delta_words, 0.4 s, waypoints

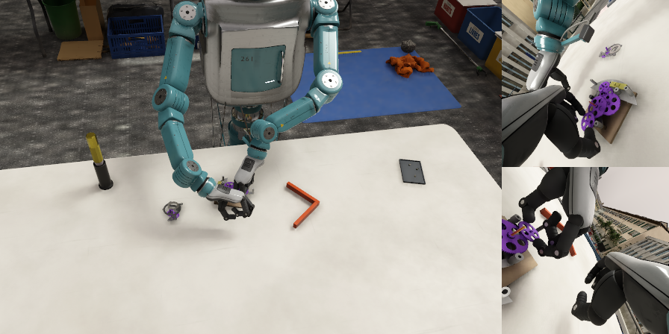R 8 1068 792, 31 88 -35, 93 -35 -6, 10, tips 18 29 106, 18 64 107, 6 44 74. L 19 1091 920, 4 100 -7, 48 4 87, 16, tips 17 -24 106, 17 -68 108, 7 -43 69. Base. Camera 1876, 3 72 69, 100 -4 0

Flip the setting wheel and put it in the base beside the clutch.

R right 0 tipaway 0 open 1t499499500i500500500m500500499 L right 0 cw 1 open 6t499505500i499494500m500500502 B500499500
